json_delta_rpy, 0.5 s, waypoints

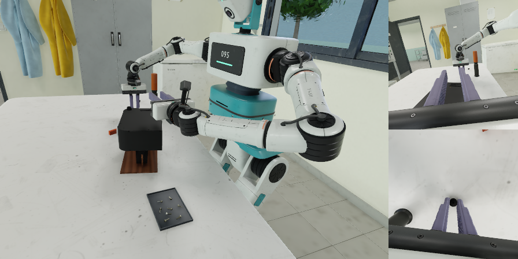R 355 -526 779, 0 0 -100, 99 -14 0, 18. L 403 -31 1023, 0 -100 0, -100 0 0, 30. Base. Camera 676 717 1257, -46 -79 -41, -88 48 6

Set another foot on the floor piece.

{"right": {"position": {"x": 3.1, "y": 30.6, "z": 48.8}, "rotation": {"roll": 8.7, "pitch": -0.1, "yaw": 0.5}, "grip": 0.00}, "left": {"position": {"x": 0.0, "y": 0.1, "z": 0.3}}}
